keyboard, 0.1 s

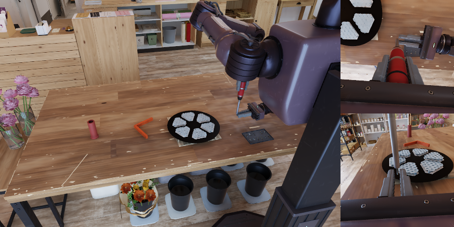R 380 763 1067, -97 13 -20, -20 0 98, 10. L 363 591 1064, 0 100 0, 98 0 20, 29. Base. Camera 1644, -1 58 82, 100 1 0

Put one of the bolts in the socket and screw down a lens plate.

R> d8 f4 s1 k2 l4 x2 L> a15 r1 w6 x29
